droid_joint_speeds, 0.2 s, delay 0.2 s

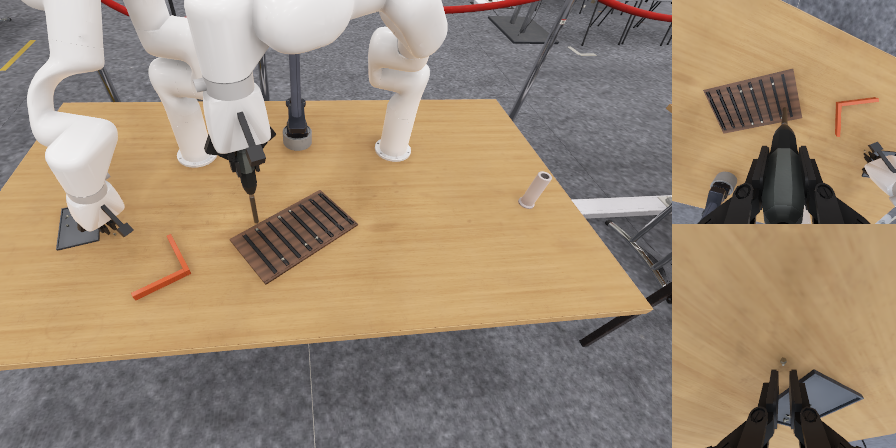R joints -16 5 -7 147 -25 35 -53, 377 -505 798, -16 -20 -97, 78 -63 0, 11. L joints 23 32 38 65 -19 90 78, 472 -110 1073, -1 1 -100, 37 -93 -1, 30. Camera 1005 -18 1514, -63 11 -77, 11 99 6

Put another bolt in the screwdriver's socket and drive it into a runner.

[0.00, 0.03, -0.01, 0.02, 0.00, -0.03, 0.09, 0.88, 0.00, 0.00, 0.00, 0.00, 0.00, 0.00, 0.00, 1.00]
